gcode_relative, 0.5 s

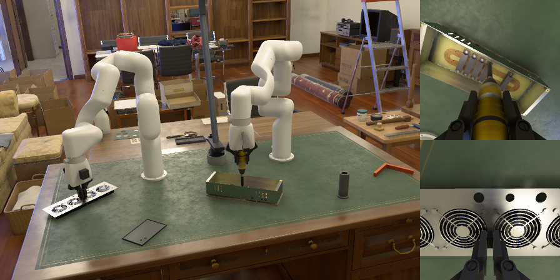R 231 -652 52, 0 0 -100, -58 81 0, 7. L 401 9 184, 1 0 -100, -12 -99 0, 32. Camera 1867 -446 856, -91 20 -36, 24 97 -5

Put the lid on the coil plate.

T1 G91 G1 X0.0 Y0.0 Z0.0 A0.0 B0.0 C0.0 S0.0
T2 G91 G1 X0.4 Y-0.7 Z1.0 A0.0 B0.0 C0.0 S0.0
